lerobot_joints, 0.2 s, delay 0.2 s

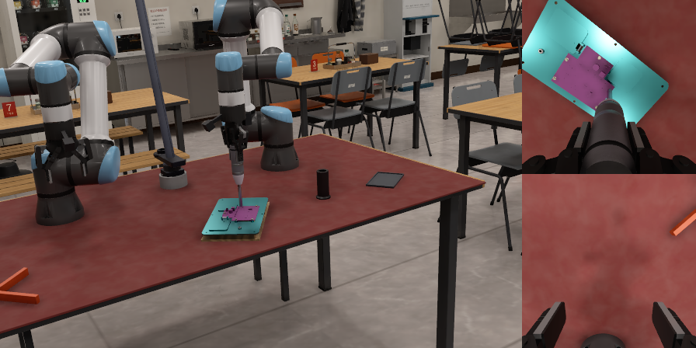R joints -28 -27 128 101 90 -28, 378 -437 986, 0 -1 -100, 0 -100 1, 81. L joints 31 5 107 113 90 -59, 426 47 959, 2 -1 -100, -100 0 -2, 36. Camera 1955 -729 1427, -83 47 -30, 50 86 -6
{"right_j1.pos": -27.5, "right_j2.pos": -27.2, "right_j3.pos": 128.2, "right_j4.pos": 100.9, "right_j5.pos": 90.3, "right_j6.pos": -27.6, "right_grip.pos": 95, "left_j1.pos": 30.6, "left_j2.pos": 5.2, "left_j3.pos": 107.1, "left_j4.pos": 113.3, "left_j5.pos": 89.9, "left_j6.pos": -59.2, "left_grip.pos": 42}

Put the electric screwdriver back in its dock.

{"right_j1.pos": -27.5, "right_j2.pos": -27.2, "right_j3.pos": 128.2, "right_j4.pos": 100.9, "right_j5.pos": 90.3, "right_j6.pos": -27.6, "right_grip.pos": 95, "left_j1.pos": 26.0, "left_j2.pos": -0.4, "left_j3.pos": 106.9, "left_j4.pos": 107.6, "left_j5.pos": 90.0, "left_j6.pos": -63.9, "left_grip.pos": 0}
